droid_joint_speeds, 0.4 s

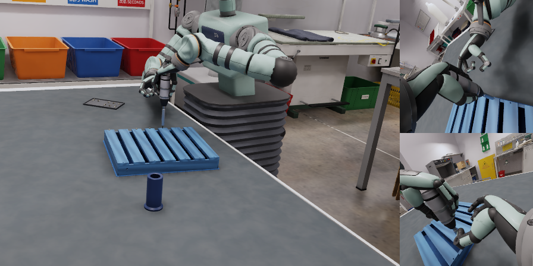R joints 50 10 -49 104 35 -53 107, 441 200 145, -16 90 -40, 98 17 0, 29, tips 13 11 91, 13 68 92, 5 36 62. L joints 34 82 -15 130 106 -71 21, 432 239 169, 3 -1 -100, -64 77 -3, 26, tips 12 -18 104, 19 -55 106, 5 -56 106. Torso joints 185. Base. Camera 1025 1567 567, -46 -82 -35, -88 46 9

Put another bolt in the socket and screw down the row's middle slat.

[0.00, -0.05, -0.01, -0.05, -0.04, 0.01, 0.00, 0.65, 0.000, 0.000, 0.000, 0.000, 0.000, 0.000, 0.000, 0.000, 0.000, -0.01, 0.01, 0.00, 0.00, -0.01, 0.01, 0.02, 0.87, 0.000, 0.000, 0.000, 0.000, 0.000, 0.000, 0.000, 0.000, 0.000, 0.000, 0.000, 0.000, 0.000]
